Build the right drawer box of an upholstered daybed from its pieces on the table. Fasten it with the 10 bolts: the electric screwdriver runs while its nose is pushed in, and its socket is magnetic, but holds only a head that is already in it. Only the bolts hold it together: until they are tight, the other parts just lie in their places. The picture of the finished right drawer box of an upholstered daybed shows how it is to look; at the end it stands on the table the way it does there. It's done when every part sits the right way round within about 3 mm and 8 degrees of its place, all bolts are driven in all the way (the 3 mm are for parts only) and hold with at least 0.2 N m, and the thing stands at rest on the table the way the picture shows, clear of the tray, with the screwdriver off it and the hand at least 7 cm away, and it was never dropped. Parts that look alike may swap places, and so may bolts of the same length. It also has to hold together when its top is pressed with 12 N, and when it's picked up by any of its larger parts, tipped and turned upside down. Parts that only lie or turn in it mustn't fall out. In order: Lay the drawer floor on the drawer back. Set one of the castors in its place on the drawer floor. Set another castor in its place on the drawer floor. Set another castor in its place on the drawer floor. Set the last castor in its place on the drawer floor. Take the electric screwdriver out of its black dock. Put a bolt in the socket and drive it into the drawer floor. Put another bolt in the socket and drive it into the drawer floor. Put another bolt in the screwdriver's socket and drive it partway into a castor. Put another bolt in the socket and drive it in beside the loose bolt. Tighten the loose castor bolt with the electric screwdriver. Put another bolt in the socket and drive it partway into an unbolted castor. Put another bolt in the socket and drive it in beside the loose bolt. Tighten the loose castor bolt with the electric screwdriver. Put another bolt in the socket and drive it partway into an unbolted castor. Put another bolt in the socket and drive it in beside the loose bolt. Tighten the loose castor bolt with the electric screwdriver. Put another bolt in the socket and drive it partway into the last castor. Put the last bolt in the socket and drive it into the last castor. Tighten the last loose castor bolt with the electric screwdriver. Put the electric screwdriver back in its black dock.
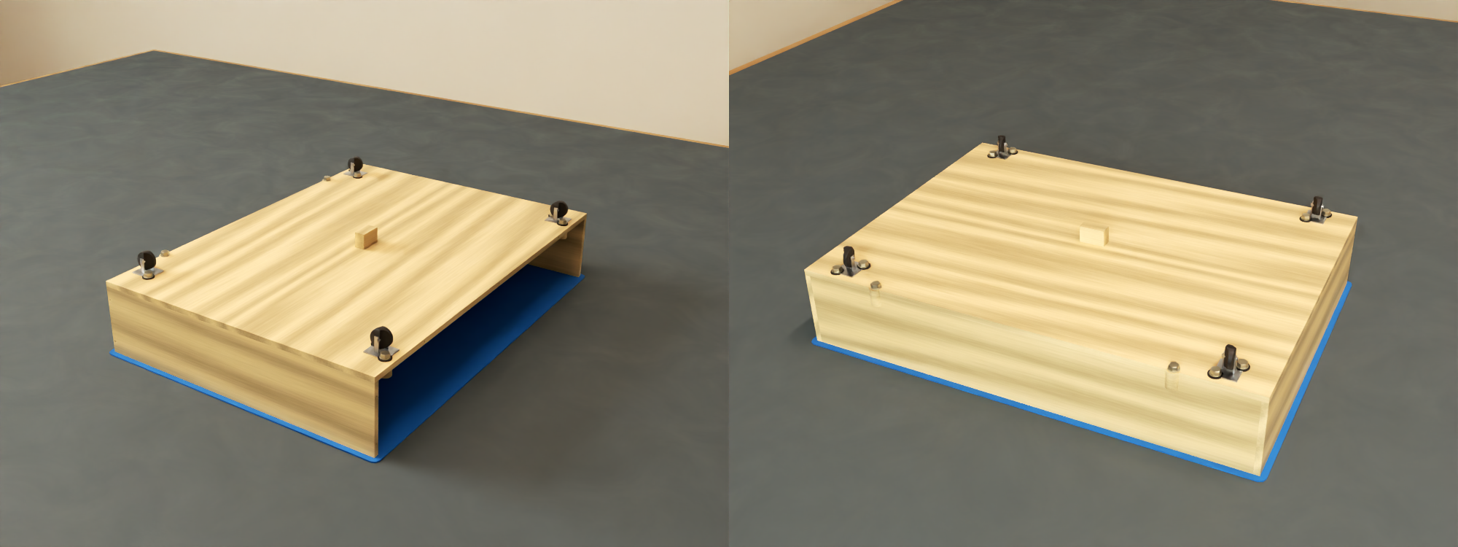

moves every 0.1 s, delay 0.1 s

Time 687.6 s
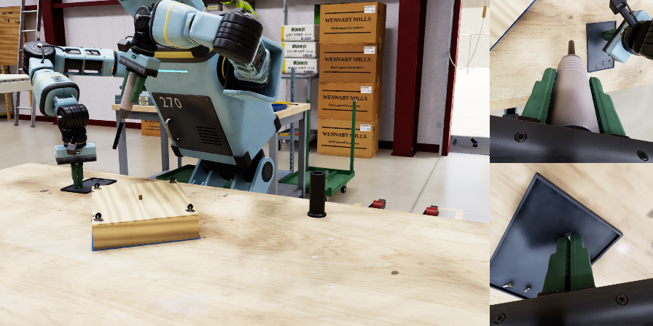C512 R372601610496600507410500456002e332506657 L419532591466594503427472562033e496493541

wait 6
R500499500
R501494500
R502486498498500499500
R507478496493498497500
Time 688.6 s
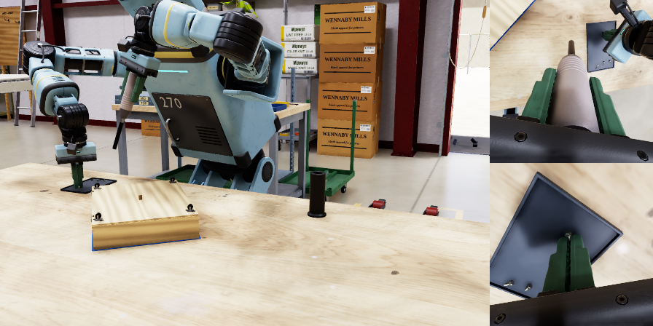C512 R373600610496600507410500456001e332505658 L419532591466594503427472562033e496493541

R511474493489496496500
R515479491486495494500e494490516
R517486490484495493500
R516491490483495493500
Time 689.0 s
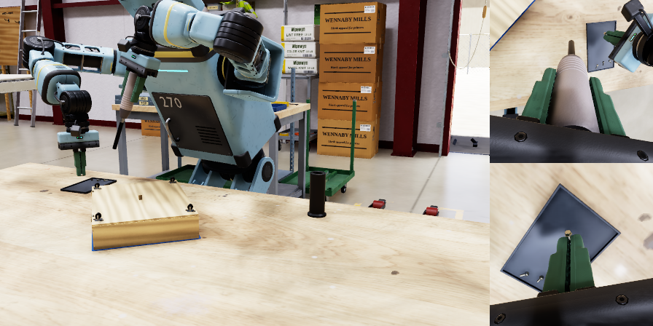C512 R377590608502600492413498452001e330501664 L419532591466594503427472562033e496492541

R516493491483495493500
R516491490483495493500
R517491491484495493500
R518491491484495493500
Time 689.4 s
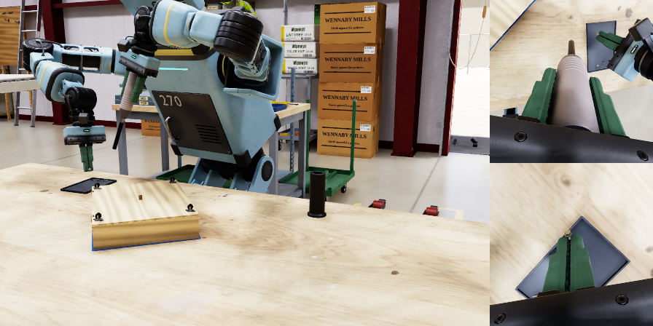C512 R384586603514593467416494446001e326503671 L419532591466594503427472562033e496492541

R518490491483495493500
R517491492483494493500
R516491492483494493500
R515491492483495493500
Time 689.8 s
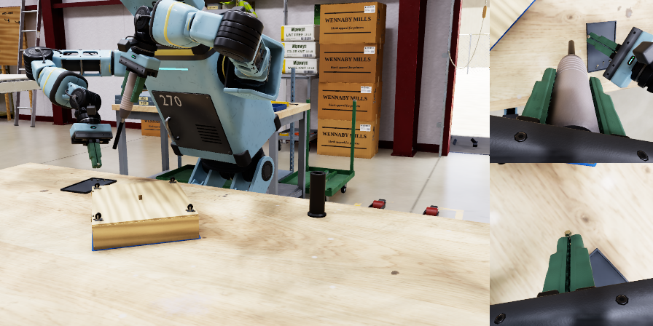C512 R392581599527580447420488441001e324510678 L419532591466594503427472562033e496492541

R516490493483495493500
R516490493484495493500
R515491493484495494500
R513492494487496495500
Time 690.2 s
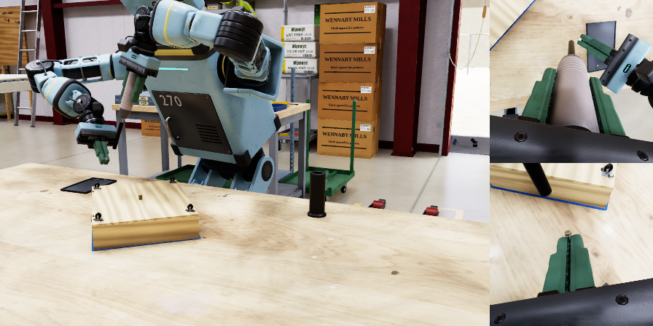C512 R399577596539562432423481439001e323521684 L419532591466594503427472562033e496492541

R510494495490497496500
hold
R501499500
hold
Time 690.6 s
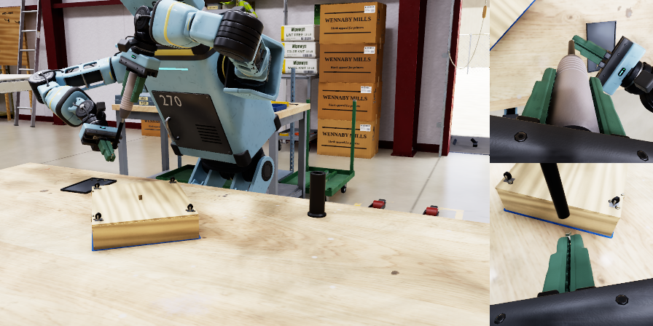C512 R404574594545548425425476439001e324530687 L419532591466594503427472562033e496492541

R500500500
hold
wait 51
R501498499
R503496498
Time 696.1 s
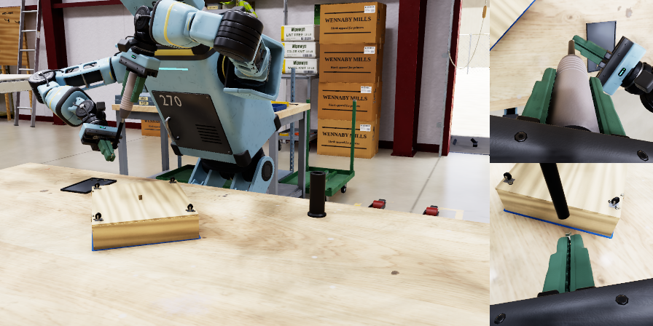C512 R404574594545549425425476439001e324529687 L419532591466594503427472562033e496492541

R504494498
R504493499
R503492500
R502493500
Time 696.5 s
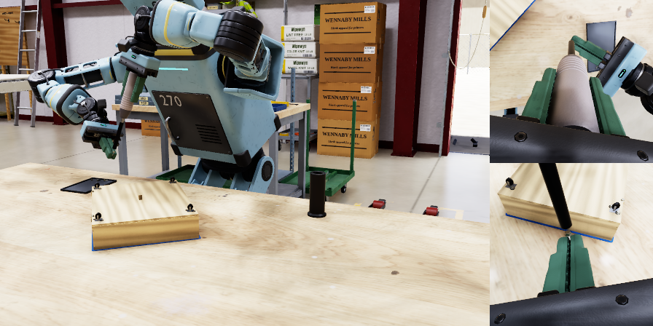C512 R405572593545549425425476439001e324528685 L419532591466594503427472562033e496492541

R502496499 L500499500499504501500
L500499500496511501500
R501499500499500499500 L499500500494516501500
L499500501494517501500
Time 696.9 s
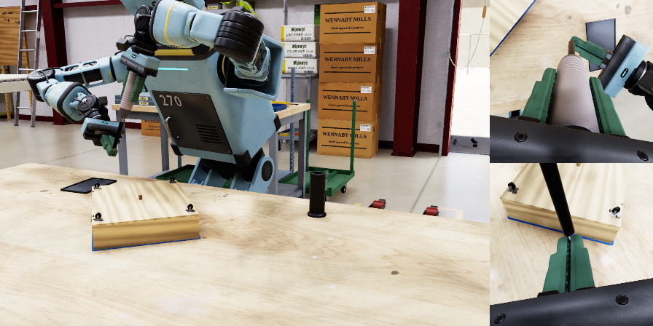C512 R406570593545549425425476439001e324527684 L419532591466594503432473568033e496492541

L499500500494517501500
L499500500494517501500
L499501500494517501500
L499501500494518501500
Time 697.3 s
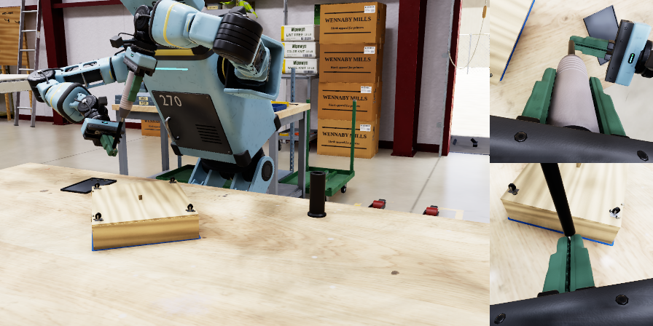C512 R406570593545548425424476439001e324528685 L418532591466594503453480586033e496493541

L500501499494518502500
L500500499494517502500e502500500
L500500500493517501500
L499501500493517501500
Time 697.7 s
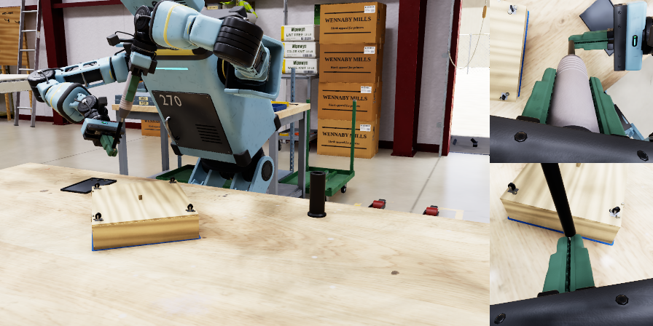C512 R406570593545548425424476439001e324528685 L418532591465593504478487597033e496495540

R500500500 L500502500494517501500
L500500500494517501500
R501498500 L500500500
L500500501502495499500
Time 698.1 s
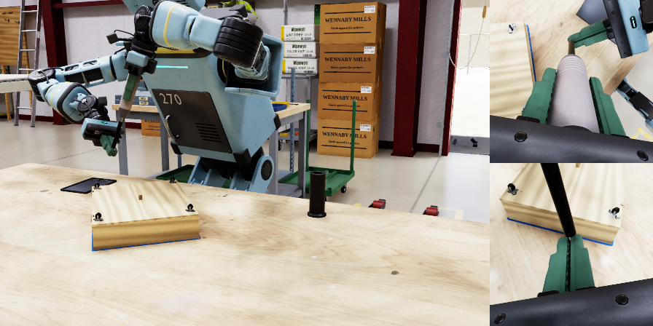C512 R405570593545548425425476439001e324527685 L418532591464593504505497600033e496495540

L499500501505485499500
L499501501506482500500
R500499500 L500501500505486500500
R500500500
